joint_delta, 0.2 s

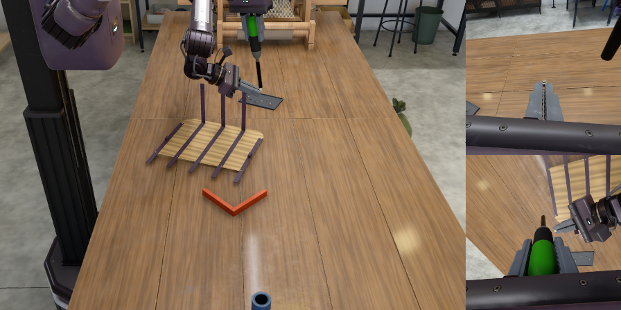R joints 136 15 -120 89 -72 36 98, 531 -68 1158, 14 0 -99, -88 46 -13, 30. L joints 81 9 -106 99 -83 -76 0, 545 0 952, 90 4 -44, -3 -99 -17, 3. Torso joints 751. Base. Camera 469 -1368 1655, 0 82 -57, 100 0 0

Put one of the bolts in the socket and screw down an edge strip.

R457451498479526503477470 L422496486465608401443503 T502 B500500500
